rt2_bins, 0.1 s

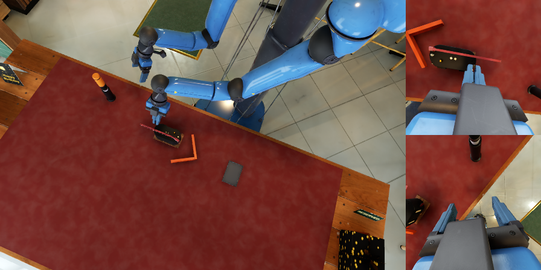R 506 -313 178, 36 -8 -93, -20 -98 0, 84. L 576 -73 139, 33 17 -93, 51 -86 3, 6. Base. Camera 704 327 1154, -24 -20 -95, -78 62 7

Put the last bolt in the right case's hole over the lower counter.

0 128 128 128 128 128 128 27 128 128 126 128 128 128 255 128 128 128
